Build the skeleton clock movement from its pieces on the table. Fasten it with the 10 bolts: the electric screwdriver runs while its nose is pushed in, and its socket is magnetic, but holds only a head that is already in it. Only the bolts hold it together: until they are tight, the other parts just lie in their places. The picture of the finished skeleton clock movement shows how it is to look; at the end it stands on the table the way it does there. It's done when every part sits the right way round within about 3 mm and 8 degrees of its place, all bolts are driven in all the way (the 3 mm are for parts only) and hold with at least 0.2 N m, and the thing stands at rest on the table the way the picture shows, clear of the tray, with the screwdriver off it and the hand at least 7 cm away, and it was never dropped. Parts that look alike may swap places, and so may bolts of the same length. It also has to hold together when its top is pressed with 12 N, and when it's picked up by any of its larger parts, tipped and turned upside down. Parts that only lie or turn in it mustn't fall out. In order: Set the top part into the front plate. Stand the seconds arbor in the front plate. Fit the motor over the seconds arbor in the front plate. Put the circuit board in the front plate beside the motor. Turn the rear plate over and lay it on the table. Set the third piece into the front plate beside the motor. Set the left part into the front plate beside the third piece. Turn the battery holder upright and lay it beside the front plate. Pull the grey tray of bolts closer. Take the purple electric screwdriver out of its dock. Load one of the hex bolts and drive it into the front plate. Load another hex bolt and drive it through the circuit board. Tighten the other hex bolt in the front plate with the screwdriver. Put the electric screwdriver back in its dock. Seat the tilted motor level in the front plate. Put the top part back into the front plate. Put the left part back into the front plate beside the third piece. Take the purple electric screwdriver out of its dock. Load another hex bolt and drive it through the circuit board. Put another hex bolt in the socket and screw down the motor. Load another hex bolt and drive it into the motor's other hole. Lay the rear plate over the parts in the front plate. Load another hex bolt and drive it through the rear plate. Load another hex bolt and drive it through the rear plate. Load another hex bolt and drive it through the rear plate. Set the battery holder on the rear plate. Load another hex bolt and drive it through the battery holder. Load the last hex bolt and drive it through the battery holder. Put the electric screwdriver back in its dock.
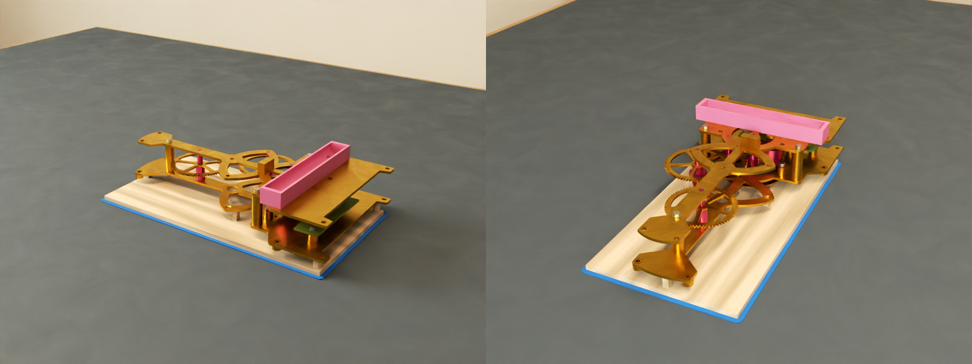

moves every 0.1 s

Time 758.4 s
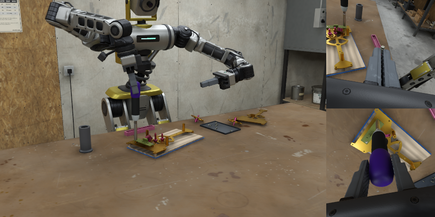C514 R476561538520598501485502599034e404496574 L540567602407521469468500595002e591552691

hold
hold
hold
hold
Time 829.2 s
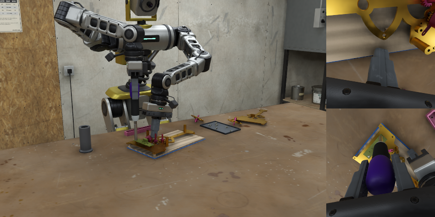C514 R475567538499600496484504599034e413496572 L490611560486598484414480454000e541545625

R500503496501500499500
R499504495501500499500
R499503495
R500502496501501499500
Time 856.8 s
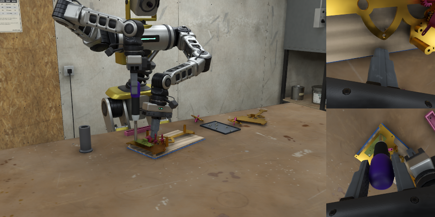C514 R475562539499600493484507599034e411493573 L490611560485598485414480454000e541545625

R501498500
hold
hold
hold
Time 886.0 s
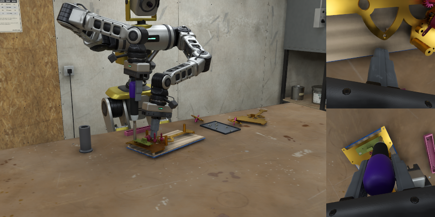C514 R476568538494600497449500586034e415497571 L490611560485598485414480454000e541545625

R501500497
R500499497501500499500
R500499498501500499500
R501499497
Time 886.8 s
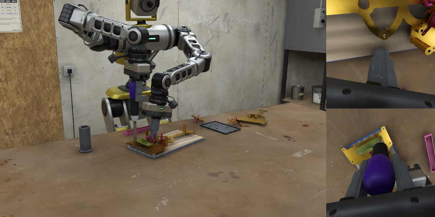C514 R476568537494600500449497586034e417498570 L490611560485598485414480454000e541545625

hold
hold
hold
hold
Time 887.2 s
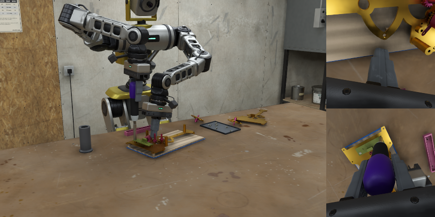C514 R476568537494600500449497586034e417498570 L490611560485598485414480454000e541545625

hold
hold
hold
hold
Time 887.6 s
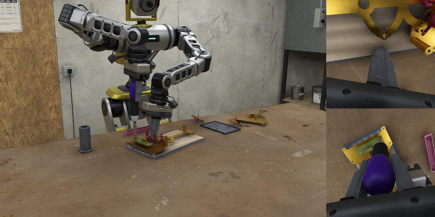C514 R476568537494600500449497586034e417498570 L490611560485598485414480454000e541545625

hold
hold
hold
hold
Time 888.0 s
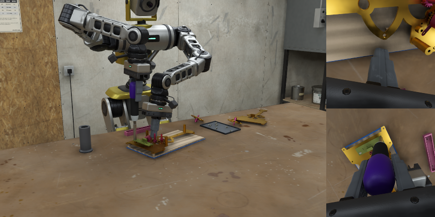C514 R476568537494600500449497586034e417498570 L490611560485598485414480454000e541545625

hold
hold
hold
hold
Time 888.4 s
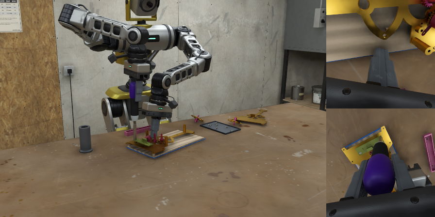C514 R476568537494600500449497586034e417498570 L490611560485598485414480454000e541545625

hold
hold
hold
hold
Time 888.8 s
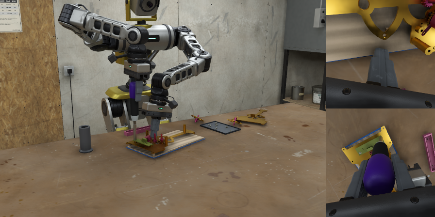C514 R476568537494600500449497586034e417498570 L490611560485598485414480454000e541545625

hold
hold
hold
hold
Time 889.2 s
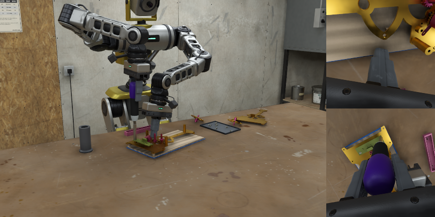C514 R476568537494600500449497586034e417498570 L490611560485598485414480454000e541545625

hold
hold
hold
hold
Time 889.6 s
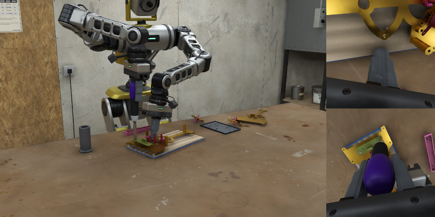C514 R476568537494600500449497586034e417498570 L490611560485598485414480454000e541545625

hold
hold
hold
hold
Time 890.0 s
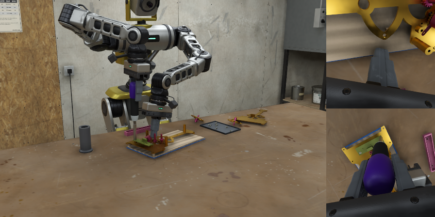C514 R476568537494600500449497586034e417498570 L490611560485598485414480454000e541545625

hold
hold
hold
hold
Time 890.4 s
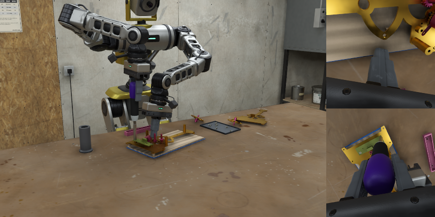C514 R476568537494600500449497586034e417498570 L490611560485598485414480454000e541545625

hold
hold
hold
hold
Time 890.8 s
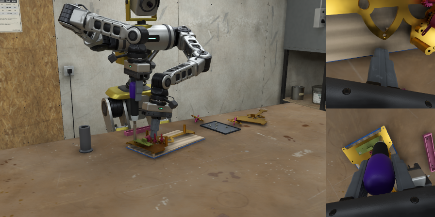C514 R476568537494600500449497586033e417498570 L490611560485598485414480454000e541545625

hold
hold
hold
hold
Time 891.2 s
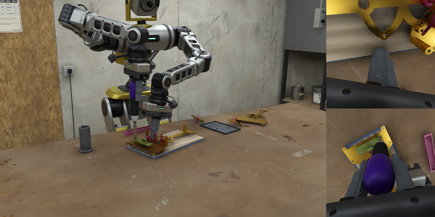C514 R476568537494600500449497586034e417498570 L490611560485598485414480454000e541545625

hold
hold
hold
hold
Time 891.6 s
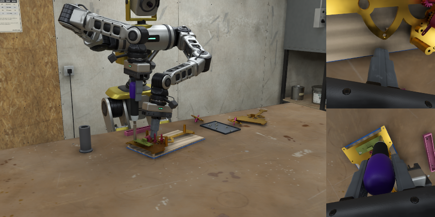C514 R476567537494600500449497586034e417498570 L490611560485598485414480454000e541545625

hold
R500501499
R500501499
hold
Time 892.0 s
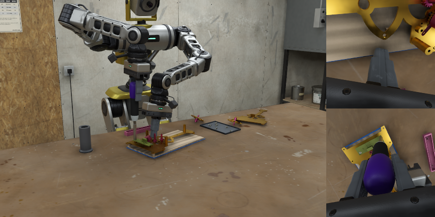C514 R476567537494600500449497586034e417498570 L490611560485598485414480454000e541545625

hold
hold
hold
hold
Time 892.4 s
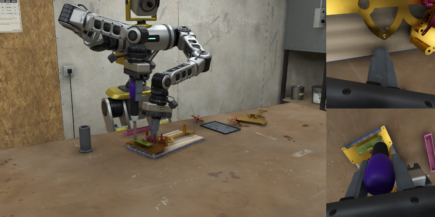C514 R476567537494600500449497586034e417498570 L490611560485598485414480454000e541545625

hold
hold
hold
hold
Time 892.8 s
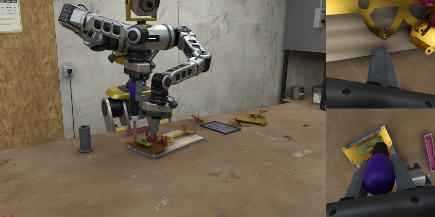C514 R476567537494600500449497586034e417498570 L490611560485598485414480454000e541545625

hold
hold
hold
hold
